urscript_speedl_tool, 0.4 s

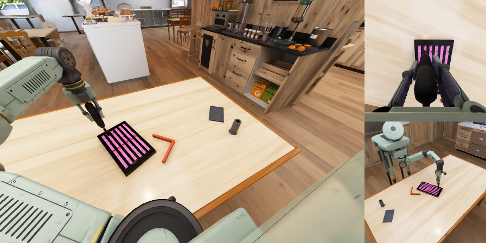R -405 381 420, -1 100 0, 68 0 74, 31. Base. Head -26 45. Camera 551, 0 71 71, 100 0 0

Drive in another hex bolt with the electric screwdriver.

speedl(in_tool([0.003, 0.052, -0.012, 0.33, -0.01, -0.01]), a=5)
rq_move(254)
set_base([0.000, 0.000, 0.000])
set_head([0.00, 0.00])
